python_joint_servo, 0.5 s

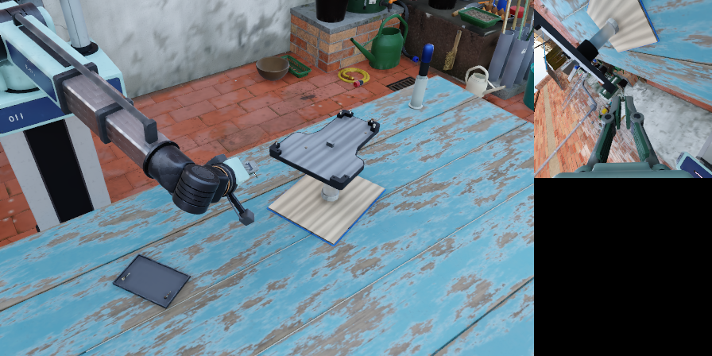R joints -13 83 126 126 61 -103 27, 636 329 207, -46 77 -45, -41 -63 -66, 6. Torso joints 665. Base. Camera 1346 -87 878, -64 42 -65, 55 84 0
arm.servo_j([-0.218, 1.449, 0.126, 0.126, 1.061, -1.793, 0.479])
arm.gripper.move(0.006)
torso.move(0.665)
base.move(0.000, 0.000, 0.000)

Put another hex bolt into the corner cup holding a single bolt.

arm.servo_j([-0.269, 1.434, 0.137, 0.137, 1.250, -1.855, 0.890])
arm.gripper.move(0.000)
